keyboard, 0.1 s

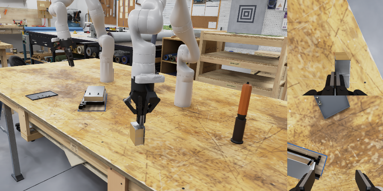R -421 268 1388, 21 98 -3, -40 12 91, 73. L 7 313 726, 0 100 0, -94 0 -34, 1. Camera 1203, 1 31 95, 100 -5 0

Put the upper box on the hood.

R> d10 r2 s14 i1 e5 l6 z6 L> a9 r7 w17 i1 e2 x1
